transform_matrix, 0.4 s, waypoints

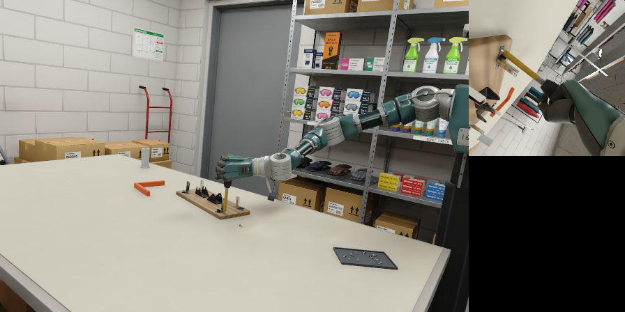R 539 -695 149, -18 -98 -11, 98 -17 -10, 0, tips 35 64 103, 20 38 67, 5 36 67, -9 33 63, -22 32 60. Base. Camera 1483 64 420, -79 -58 -18, -60 79 9
matrix: -0.081 0.980 -0.183 0.539 0.127 -0.172 -0.977 -0.695 -0.989 -0.103 -0.110 0.149; gripper: 0.000; thumb: 0.035 0.064 0.103; index: 0.020 0.038 0.067; middle: 0.005 0.036 0.067; ring: -0.009 0.033 0.063; little: -0.022 0.032 0.060
base: 0.000 0.000 0.000

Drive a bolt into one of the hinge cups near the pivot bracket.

matrix: -0.080 0.980 -0.183 0.538 0.131 -0.172 -0.976 -0.696 -0.988 -0.103 -0.115 0.149; thumb: 0.034 0.065 0.102; index: 0.021 0.046 0.055; middle: 0.005 0.044 0.061; ring: -0.010 0.044 0.054; little: -0.021 0.040 0.047
